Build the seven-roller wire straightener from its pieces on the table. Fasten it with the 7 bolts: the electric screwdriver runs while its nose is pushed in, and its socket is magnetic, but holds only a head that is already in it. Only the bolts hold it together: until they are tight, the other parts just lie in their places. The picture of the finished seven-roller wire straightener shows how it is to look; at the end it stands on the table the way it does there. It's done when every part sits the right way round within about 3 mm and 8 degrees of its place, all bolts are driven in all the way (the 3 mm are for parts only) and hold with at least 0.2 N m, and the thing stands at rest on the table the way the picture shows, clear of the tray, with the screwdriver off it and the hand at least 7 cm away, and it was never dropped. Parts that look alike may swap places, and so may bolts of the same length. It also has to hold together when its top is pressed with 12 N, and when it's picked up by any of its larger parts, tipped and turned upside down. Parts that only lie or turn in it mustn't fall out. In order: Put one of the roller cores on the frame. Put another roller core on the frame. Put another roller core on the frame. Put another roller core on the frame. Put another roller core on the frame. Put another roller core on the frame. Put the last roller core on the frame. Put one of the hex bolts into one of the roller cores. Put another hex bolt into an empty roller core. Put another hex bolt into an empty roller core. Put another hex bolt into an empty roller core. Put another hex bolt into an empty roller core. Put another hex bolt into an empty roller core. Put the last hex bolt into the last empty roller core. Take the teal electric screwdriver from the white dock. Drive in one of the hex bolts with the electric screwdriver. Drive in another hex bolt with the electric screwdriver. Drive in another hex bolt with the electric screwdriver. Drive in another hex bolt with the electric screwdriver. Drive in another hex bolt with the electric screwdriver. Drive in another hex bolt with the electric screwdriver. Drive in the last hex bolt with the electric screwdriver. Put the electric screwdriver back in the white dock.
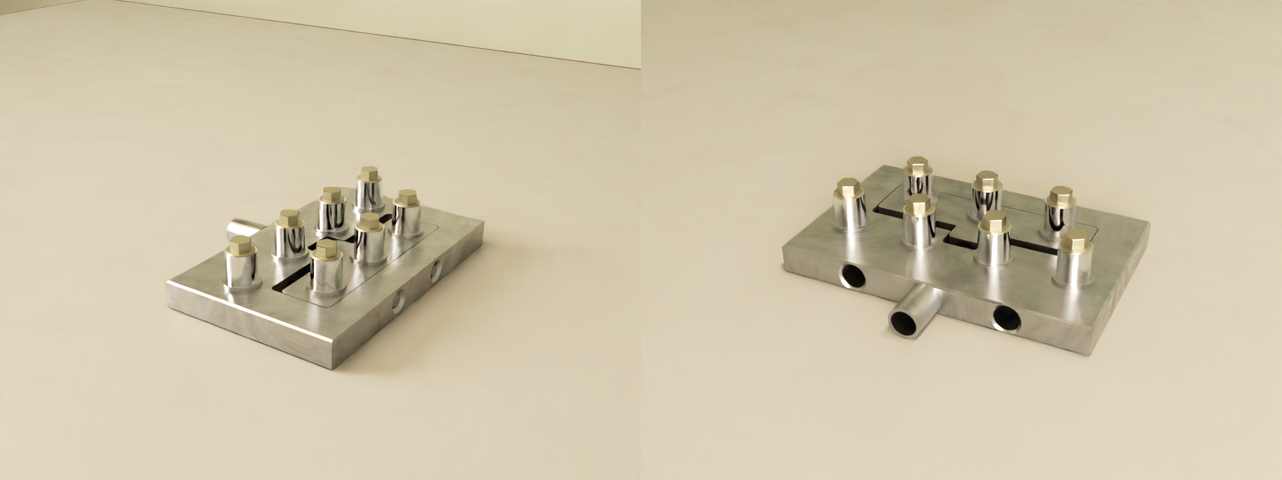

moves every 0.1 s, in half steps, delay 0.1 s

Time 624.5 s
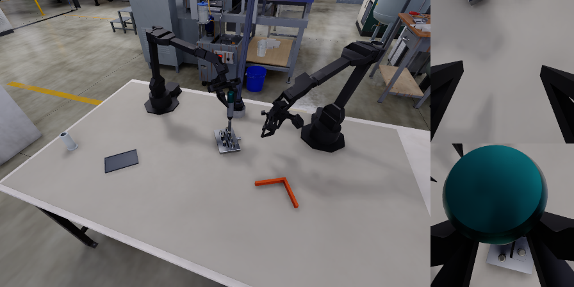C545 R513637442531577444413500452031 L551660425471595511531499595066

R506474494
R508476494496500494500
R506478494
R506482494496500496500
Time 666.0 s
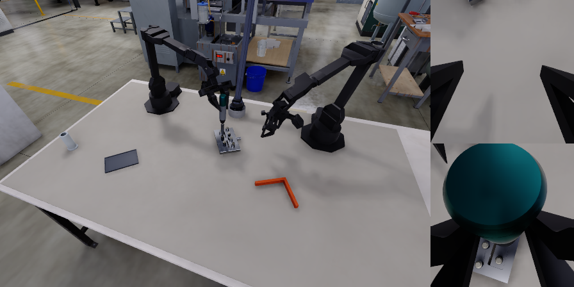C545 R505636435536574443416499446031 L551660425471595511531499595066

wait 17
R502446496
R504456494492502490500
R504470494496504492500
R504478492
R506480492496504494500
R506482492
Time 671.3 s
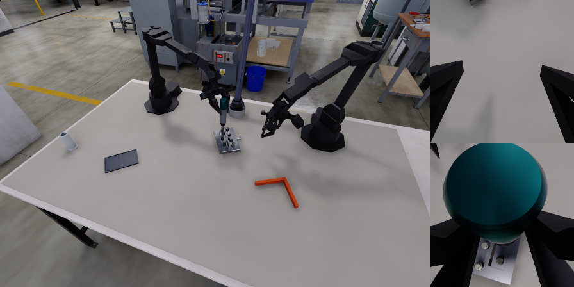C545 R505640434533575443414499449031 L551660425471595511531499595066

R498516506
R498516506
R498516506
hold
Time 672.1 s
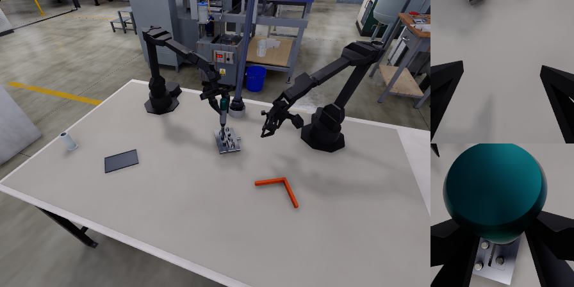C545 R505641435533575443414499448031 L551660425471595511531499595066

R496518506
R496518508
R496518508
R496518508
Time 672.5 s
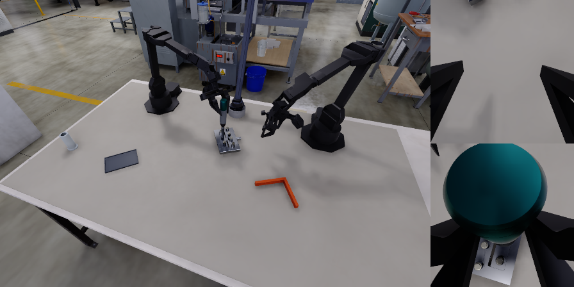C545 R505641435533575443414499448031 L551660425471595511531499595066

hold
R496518506
R496518506
hold
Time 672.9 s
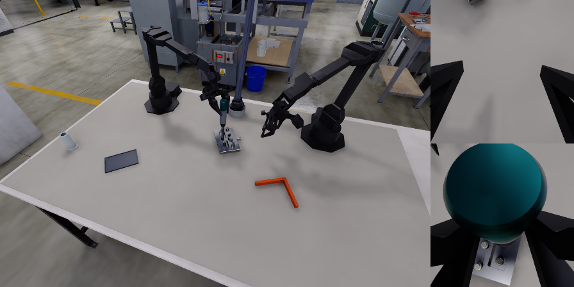C545 R505641435533575443415499448031 L551660425471595511531499595066

R496518506
hold
hold
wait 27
R498512506
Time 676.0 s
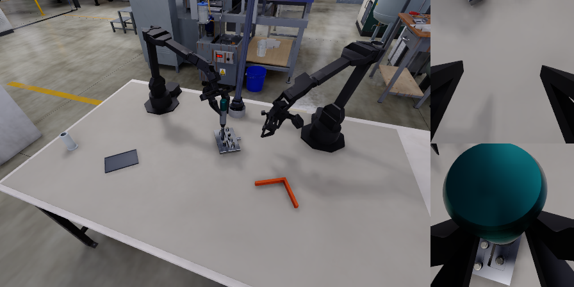C545 R505642435534575443415499448031 L551660425471595511531499595066

R502474500498500496500
R506436496492498490500
R508422496490498488500
R510424496
R514432494
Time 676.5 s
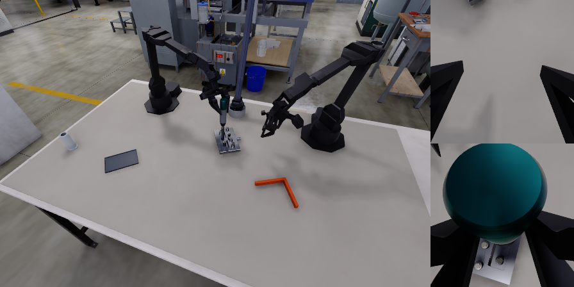C545 R505640435534575443415499448031 L551660425471595511531499595066

R522440492492498490500
R530438492
R534438492
R540444492
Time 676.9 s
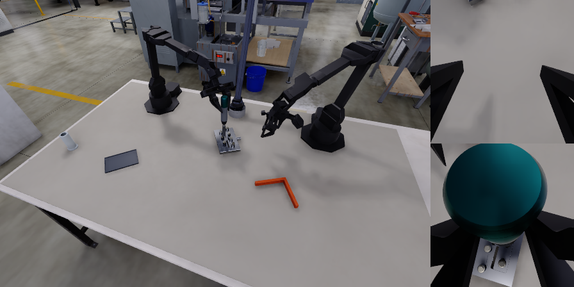C545 R506636434535574443415500448031 L551660425471595511531499595066

R542448492494498492500
R544454492
R544460490494498490500
R540466492
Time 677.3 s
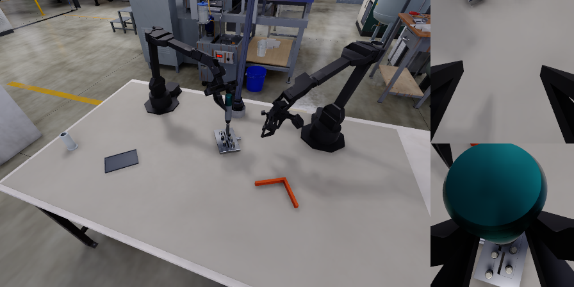C545 R511634433535574443415500448031 L551660425471595511531499595066

R536470494496498492500
R526476496
R518482500496498496500
R512482500
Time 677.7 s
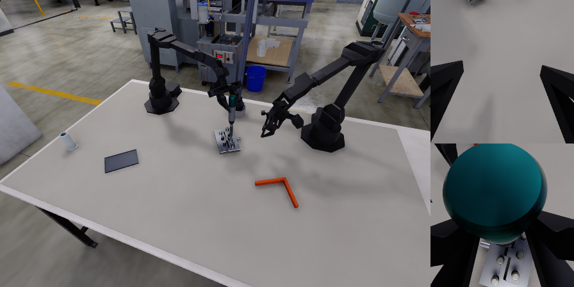C545 R515635432535574443415500448031 L551660425471595511531499595066

R510478500
R508476500
hold
hold
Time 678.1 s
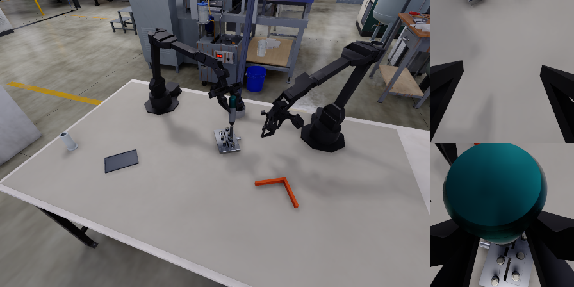C545 R515636432535574443415500447031 L551660425471595511531499595066

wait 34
R506474500496500494500
R506472496
R504470492496502494500
R504472492
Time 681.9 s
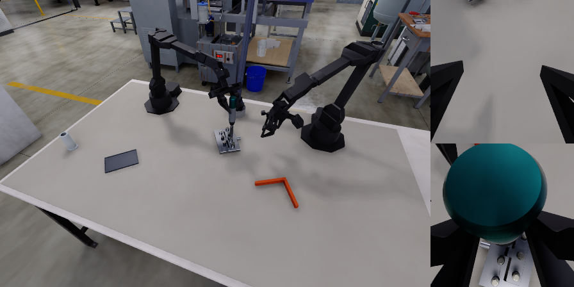C545 R515636432535574443415500448031 L551660425471595511531499595066

R504470492496504492500
R506470490
hold
R506472492
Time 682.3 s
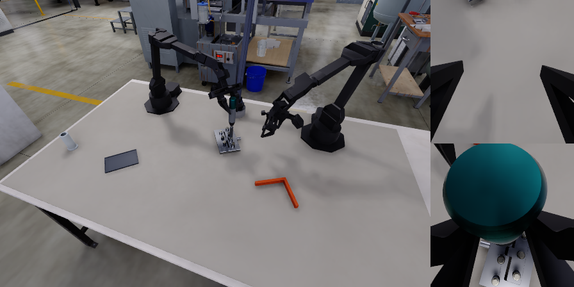C545 R515637432534575443414501449031 L551660425471595511531499595066

R506474492494500494500
R506478492496500496500
R504484494
R504484494
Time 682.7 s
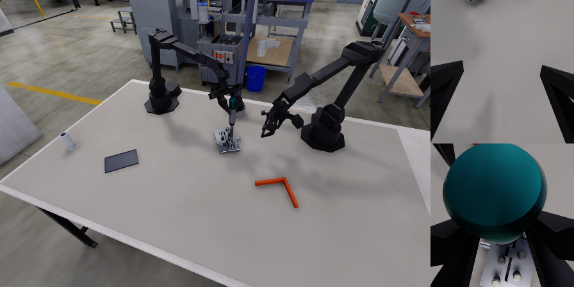C545 R515638431534575443414501449031 L551660425471595511531499595066

hold
R504484494498500496500
hold
hold
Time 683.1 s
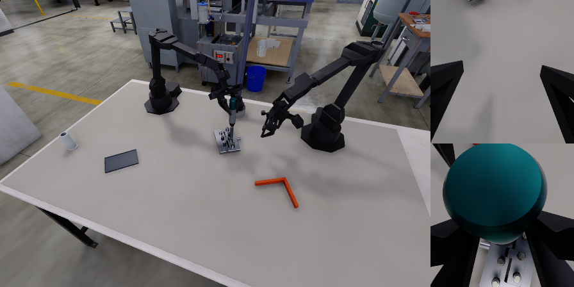C545 R515638431534575443414500449031 L551660425471595511531499595066

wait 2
R504488498498500498500
R500500500500500500500
R498504502
R496506502
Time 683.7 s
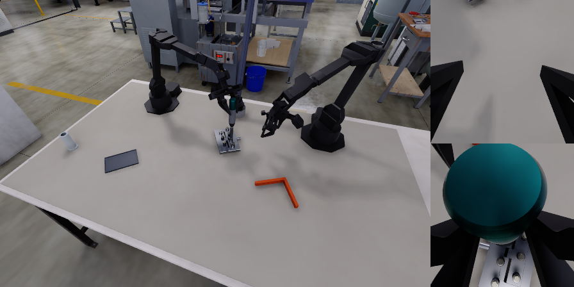C545 R515638431534575443414500449031 L551660425471595511531499595066

R494510504502502500500
R492512506502502502500
R490516506504502502500
R492516508
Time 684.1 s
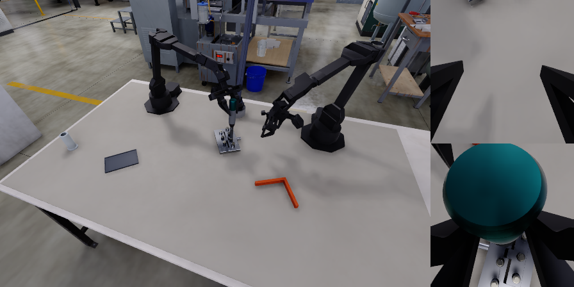C545 R515639431534575443414500449031 L551660425471595511531499595066

R494518508
R496514502
hold
hold
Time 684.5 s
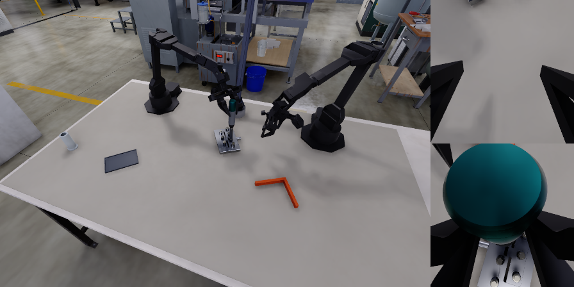C545 R515640431534575443414500449031 L551660425471595511531499595066

hold
hold
R496512500
hold
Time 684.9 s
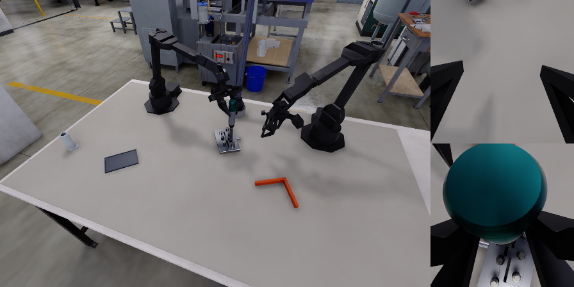C545 R515640431534575443414501449031 L551660425471595511531499595066

R496512502
R496514502
hold
R496514502502502504500
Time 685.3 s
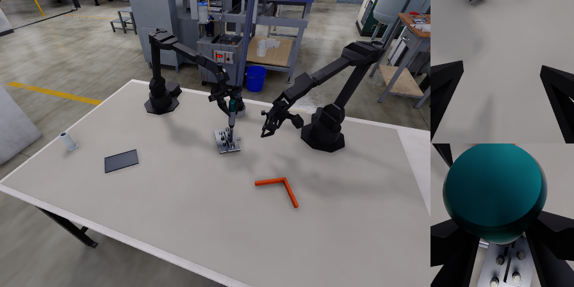C545 R515640431534575443414501449031 L551660425471595511531499595066

R496514502
R496514502
R494514502
R494514502
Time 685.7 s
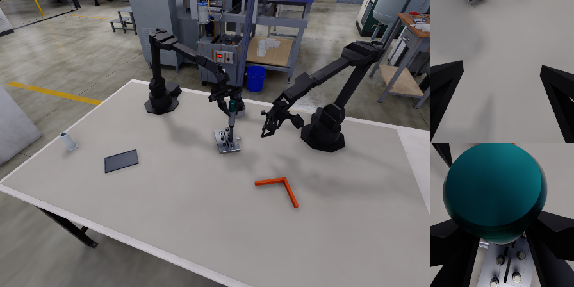C545 R515641431534575443414500449031 L551660425471595511531499595066

R494516502
hold
R494516502
R494518502504500504500
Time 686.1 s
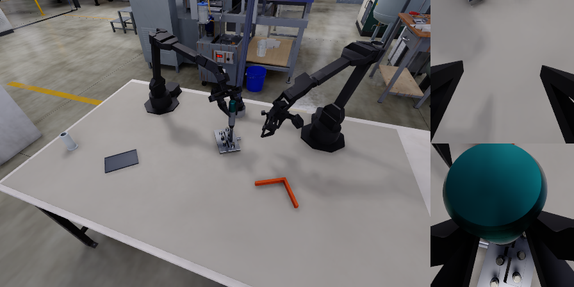C545 R515641431534575443414500449031 L551660425471595511531499595066

hold
R494518502
R492518502
hold
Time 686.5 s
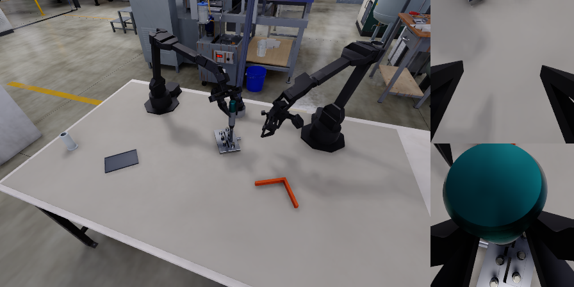C545 R515641431534575443414500449031 L551660425471595511531499595066

R492520502
hold
hold
hold
hold
hold
hold
hold
R492520502
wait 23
R494498500502502500500
R500454496494500492500
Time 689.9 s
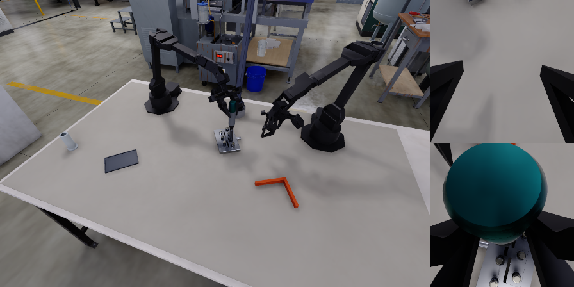C545 R515642431534575443414500449031 L551660425471595511531499595066

R502424494490500488500
R502414494
R502410492490500486500
R498404488
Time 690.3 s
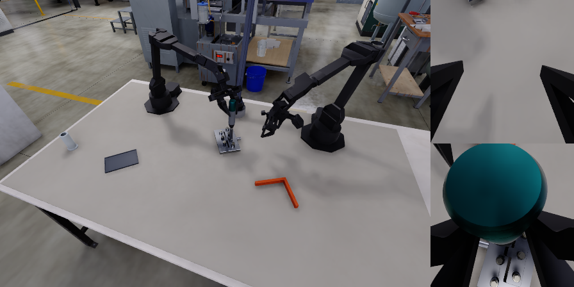C545 R515639431534575443414500449031 L551660425471595511531499595066

R492404484488500486500
R482404478488500486500
R474410474
R468422472490500488500
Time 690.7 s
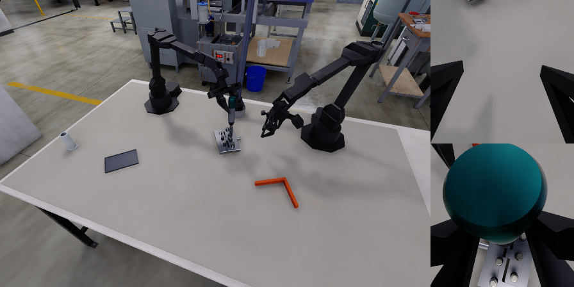C545 R514635430535574443415500448031 L551660425471595511531499595066

R468434472
R468442474
R470454476492500492500
R474464480494500494500
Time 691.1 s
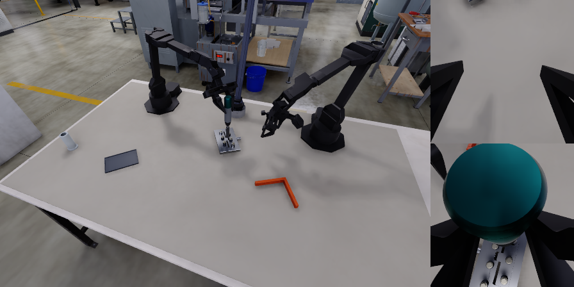C545 R509633427536573442415501448031 L551660425471595511531499595066

R480472482494500496500
R488482486496502496500
R494486488
R498488490496500496500
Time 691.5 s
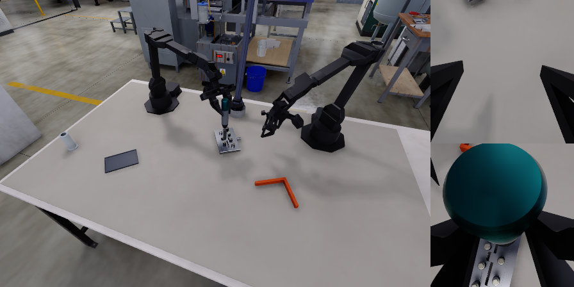C545 R507634425535574442414500448031 L551660425471595511531499595066

hold
R498484490
hold
hold
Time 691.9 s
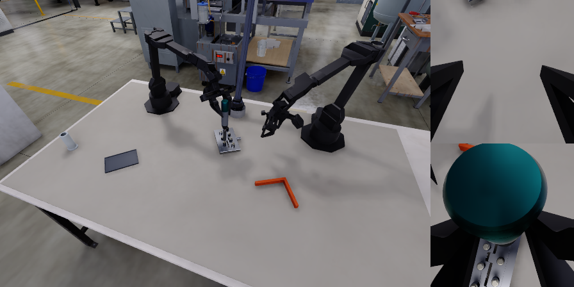C545 R507635424535574442414500448031 L551660425471595511531499595066

hold
hold
hold
hold
hold
hold
hold
hold
hold
hold
R500478494
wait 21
R504474494496500494500
R506474492
R506474492496502494500
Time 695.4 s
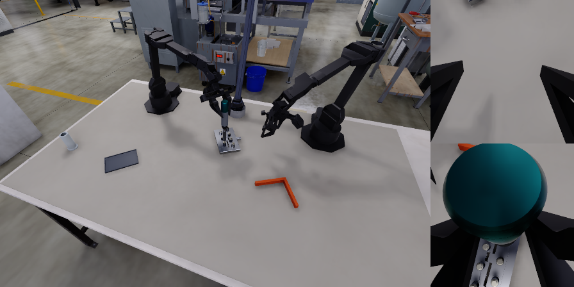C545 R506636424535574443414500448031 L551660425471595511531499595066

R506474492
R506472492
R508472492494500494500
R508474492
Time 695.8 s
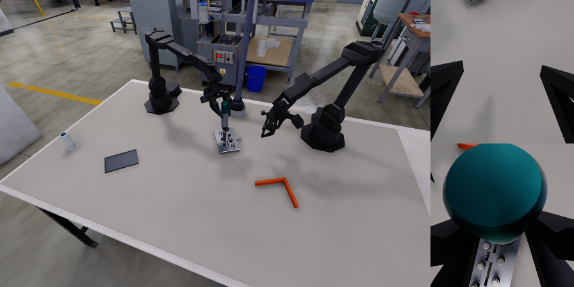C545 R507637424534575443414501449031 L551660425471595511531499595066

R508476494494498496500
R506480496496500496500
R506484496
R504484496496500498500
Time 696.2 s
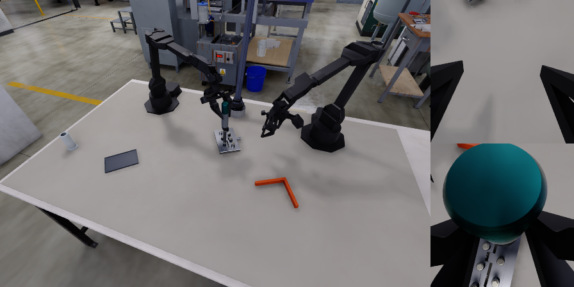C545 R507638424534575443414501449031 L551660425471595511531499595066

hold
hold
hold
hold
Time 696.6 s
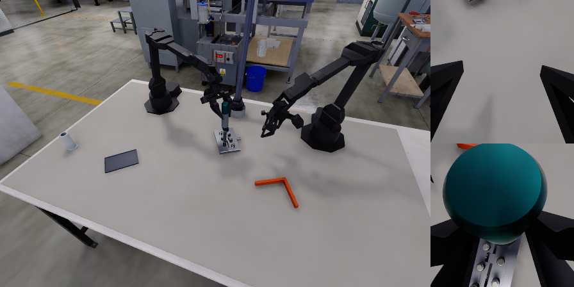C545 R507638424534575443414501449031 L551660425471595511531499595066

R504484498
R502494498500500498500
R500504500500500500500
R498508504
R496508506502500500500
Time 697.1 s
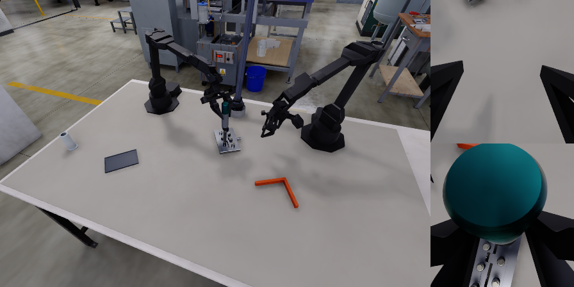C545 R507638424534575443414501449031 L551660425471595511531499595066

R494512510502500502500
R494514512504500502500
R494512512
R496510510504500502500
